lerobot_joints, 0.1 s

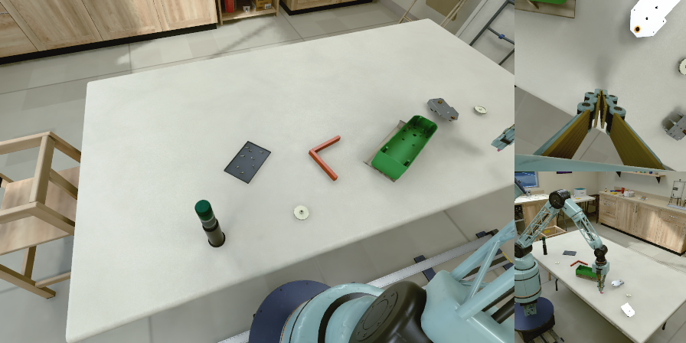R joints 44 38 104 -3 36 -88, 583 -543 78, 2 -5 -100, 72 -69 5, 1. Torso joints 7. Base. Head 2 57. Camera 50 213 664, 55 2 -84, 4 -100 0
{"j1.pos": 43.6, "j2.pos": 37.9, "j3.pos": 104.4, "j4.pos": -2.5, "j5.pos": 35.5, "j6.pos": -87.7, "grip.pos": 0, "t1.pos": 7.0, "forward.pos": 0.0, "left.pos": 0.0, "turn_left.pos": 0.0, "pan.pos": 2.5, "tilt.pos": 56.6}

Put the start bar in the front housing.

{"j1.pos": 40.6, "j2.pos": 34.8, "j3.pos": 106.5, "j4.pos": -12.7, "j5.pos": 34.5, "j6.pos": -88.6, "grip.pos": 0, "t1.pos": 7.0, "forward.pos": 0.1, "left.pos": -0.1, "turn_left.pos": 0.0, "pan.pos": 2.5, "tilt.pos": 56.6}
